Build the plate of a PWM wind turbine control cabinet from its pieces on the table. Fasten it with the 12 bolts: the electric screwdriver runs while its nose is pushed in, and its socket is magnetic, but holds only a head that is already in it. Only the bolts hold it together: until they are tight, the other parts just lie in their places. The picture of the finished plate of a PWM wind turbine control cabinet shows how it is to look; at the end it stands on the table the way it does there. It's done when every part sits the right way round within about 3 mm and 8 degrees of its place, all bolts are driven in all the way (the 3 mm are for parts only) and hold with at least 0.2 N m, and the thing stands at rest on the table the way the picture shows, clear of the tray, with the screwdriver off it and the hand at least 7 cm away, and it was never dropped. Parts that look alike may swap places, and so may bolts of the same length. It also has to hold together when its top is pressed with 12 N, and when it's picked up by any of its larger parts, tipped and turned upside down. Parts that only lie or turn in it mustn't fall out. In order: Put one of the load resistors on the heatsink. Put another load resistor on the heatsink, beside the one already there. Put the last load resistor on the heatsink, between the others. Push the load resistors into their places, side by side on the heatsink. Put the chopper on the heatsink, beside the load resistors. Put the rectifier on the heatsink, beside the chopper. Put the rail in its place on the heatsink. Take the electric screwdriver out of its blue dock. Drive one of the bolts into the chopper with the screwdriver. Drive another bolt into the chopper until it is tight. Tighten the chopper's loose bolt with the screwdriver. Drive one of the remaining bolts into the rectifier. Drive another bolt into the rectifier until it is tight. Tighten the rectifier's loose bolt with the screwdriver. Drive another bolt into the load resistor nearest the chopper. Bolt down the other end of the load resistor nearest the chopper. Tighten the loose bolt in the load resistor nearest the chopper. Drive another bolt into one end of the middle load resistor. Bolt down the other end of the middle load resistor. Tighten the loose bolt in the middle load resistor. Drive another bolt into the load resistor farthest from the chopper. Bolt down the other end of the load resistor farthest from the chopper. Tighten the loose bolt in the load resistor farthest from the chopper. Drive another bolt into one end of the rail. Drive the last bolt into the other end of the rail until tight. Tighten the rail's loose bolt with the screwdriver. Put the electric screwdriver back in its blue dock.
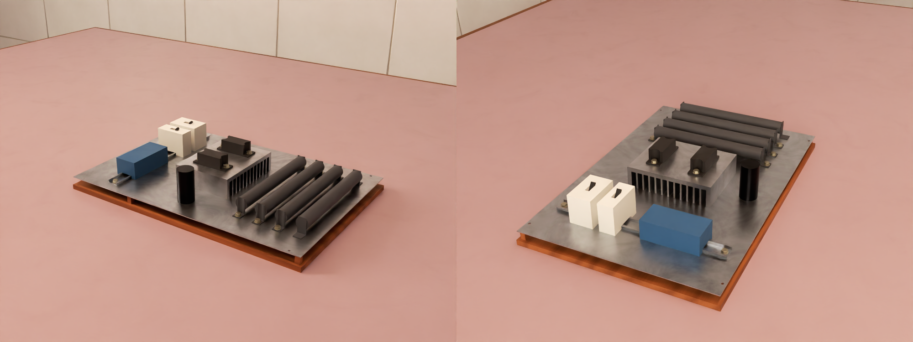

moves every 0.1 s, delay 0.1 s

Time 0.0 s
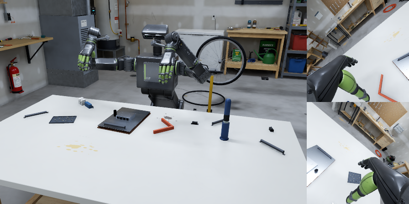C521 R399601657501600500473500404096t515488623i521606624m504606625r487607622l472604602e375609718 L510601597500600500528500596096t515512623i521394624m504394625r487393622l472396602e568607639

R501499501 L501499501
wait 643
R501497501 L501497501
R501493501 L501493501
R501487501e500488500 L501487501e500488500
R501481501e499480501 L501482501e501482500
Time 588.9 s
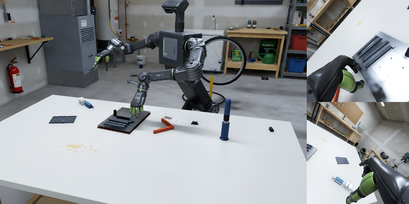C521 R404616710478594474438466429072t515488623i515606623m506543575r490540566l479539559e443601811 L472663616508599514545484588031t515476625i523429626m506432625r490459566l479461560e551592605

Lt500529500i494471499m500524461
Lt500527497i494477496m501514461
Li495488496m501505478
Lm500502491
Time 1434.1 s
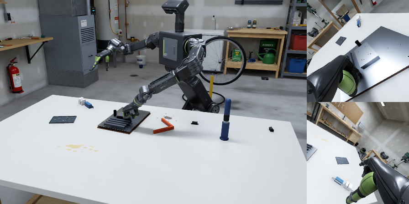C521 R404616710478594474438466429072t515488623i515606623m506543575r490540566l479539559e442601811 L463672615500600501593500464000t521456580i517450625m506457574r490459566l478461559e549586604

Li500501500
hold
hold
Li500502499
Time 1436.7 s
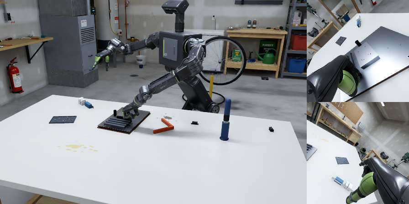C521 R404616710478594474438466429072t515488623i515606623m506543575r490540566l479539559e442601811 L463672615500600501593500464000t521456580i517453624m506457574r490459566l478461559e549586604

Li500498501
hold
hold
hold
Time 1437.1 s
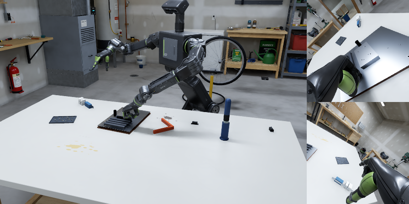C521 R404616710478594474438466429072t515488623i515606623m506543575r490540566l479539559e442601811 L463672615500600501593500464000t521456580i518453624m506457574r490459566l478461559e549586604

Li499499500
hold
hold
hold
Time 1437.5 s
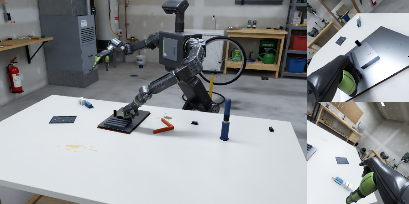C521 R404616710478594474438466429072t515488623i515606623m506543575r490540566l479539559e442601811 L463672615500600501593500464000t521456580i517454624m506457574r490459566l478461559e549586604

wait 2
Li499497501
hold
Li499497501
hold
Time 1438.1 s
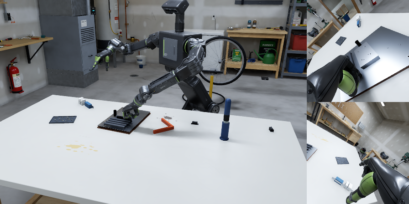C521 R404616710478594474438466429072t515488623i515606623m506543575r490540566l479539559e442601811 L463672615500600501593500464000t521456580i517452624m506457574r490459566l478461559e549586604

hold
hold
hold
hold
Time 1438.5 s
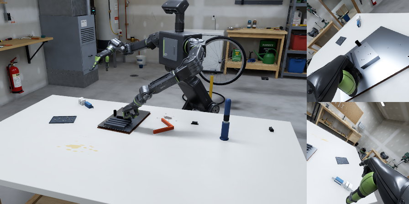C521 R404616710478594474438466429072t515488623i515606623m506543575r490540566l479539559e442601811 L463672615500600501593500464000t521456580i517451625m506457574r490459566l478461559e549586604

hold
Li500501500
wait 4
Li500501500
hold
hold
hold
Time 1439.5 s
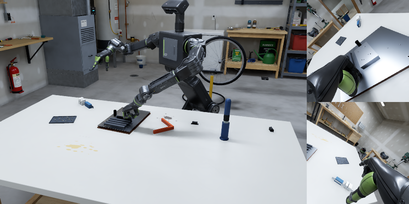C521 R404616710478594474438466429072t515488623i515606623m506543575r490540566l479539559e442601811 L463672615500600501593500464000t521456580i517453624m506457574r490459566l478461559e549586604

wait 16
Li500499501
hold
hold
Li500498501
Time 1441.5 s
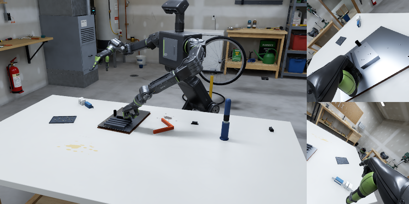C521 R404616710478594474438466429072t515488623i515606623m506543575r490540566l479539559e442601811 L463672615500600501593500464000t521456580i518453624m506457574r490459566l478461559e549586604

Li499498501
hold
Li500501500
hold
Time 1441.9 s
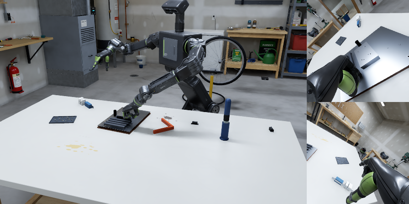C521 R404616710478594474438466429072t515488623i515606623m506543575r490540566l479539559e442601811 L463672615500600501593500464000t521456580i517451625m506457574r490459566l478461559e549586604

hold
Li500501500
hold
hold
hold
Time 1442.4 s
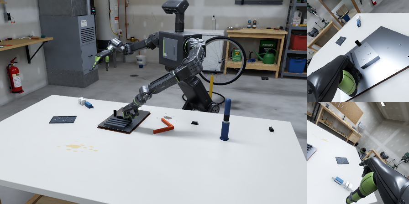C521 R404616710478594474438466429072t515488623i515606623m506543575r490540566l479539559e442601811 L463672615500600501593500464000t521456580i517453624m506457574r490459566l478461559e549586604

hold
hold
hold
hold
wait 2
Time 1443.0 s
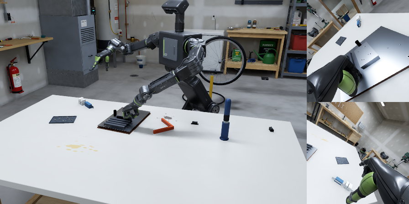C521 R404616710478594474438466429072t515488623i515606623m506543575r490540566l479539559e442601811 L463672615500600501593500464000t521456580i517453624m506457574r490459566l478461559e549586604

Li500498501
hold
hold
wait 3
Li499500500
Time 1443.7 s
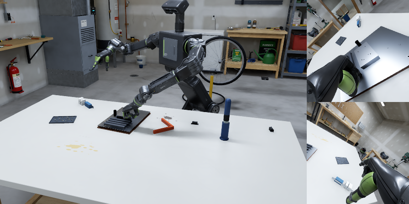C521 R404616710478594474438466429072t515488623i515606623m506543575r490540566l479539559e442601811 L463672615500600501593500464000t521456580i518452625m506457574r490459566l478461559e549586604

hold
hold
hold
hold
hold
hold
hold
hold
hold
hold
hold
hold
hold
hold
hold
hold
Li500501500
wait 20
Li500499500
hold
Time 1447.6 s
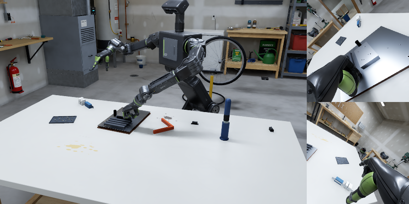C521 R404616710478594474438466429072t515488623i515606623m506543575r490540566l479539559e442601811 L463672615500600501593500464000t521456580i517453624m506457574r490459566l478461559e549586604

Li500501500
Li500500501
Li500501500
Li500499500
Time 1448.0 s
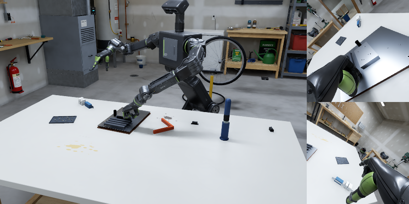C521 R404616710478594474438466429072t515488623i515606623m506543575r490540566l479539559e442601811 L463672615500600501593500464000t521456580i517452625m506457574r490459566l478461559e549586604

Li500499500
hold
hold
hold
